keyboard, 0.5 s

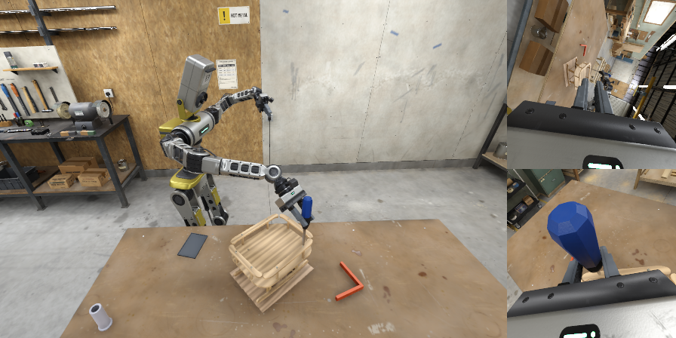R 171 605 652, 56 61 -56, -71 0 -71, 32. L 78 454 1422, 37 42 -83, 17 -91 -39, 13. Base. Camera 944, -2 51 86, 100 4 0

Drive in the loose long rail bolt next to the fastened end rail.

R> a1 f4 x10
